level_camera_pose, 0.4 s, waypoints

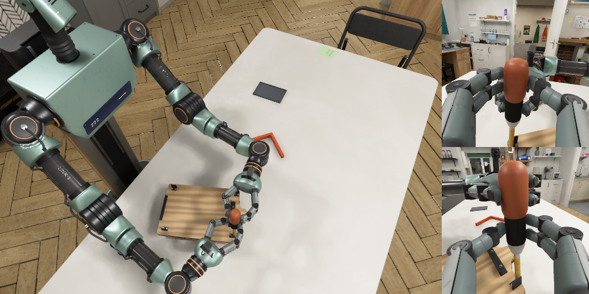R -7 883 302, 66 4 75, 75 -2 -66, 22, tips 0 -20 145, 12 20 146, -12 20 146. L 2 836 315, -36 -4 -93, -93 -2 36, 28, tips 0 23 145, 12 -22 146, -12 -22 146. Base. Camera 1088, -4 83 56, 100 5 0
R498721326566504575575498434022t500500500i500500500m500500500 L500709329464496407407498536028t500500500i500500500m500500500 B500500500

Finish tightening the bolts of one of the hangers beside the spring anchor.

R498721325566504575575499434008t500531484i500472487m500473488 L501709329464496407407498537013t500468485i500526489m500526489
